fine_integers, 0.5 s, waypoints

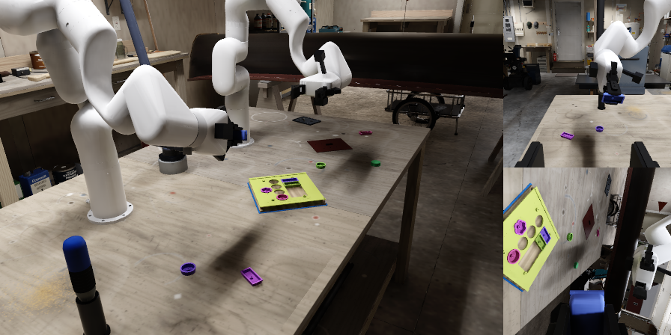R 419 -213 254, -1 93 -36, -14 36 92, 24. L 482 73 299, 0 -100 0, -100 0 0, 64. Camera 950 -951 555, -50 77 -39, 85 53 -4
41894,-21315,25441,-1783,25266,17348,2386,48150,7310,29940,12092,-12090,12119,6393

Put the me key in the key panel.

46650,-9125,28947,-388,22882,21247,1810,48152,7318,29960,12104,-12102,12095,6394
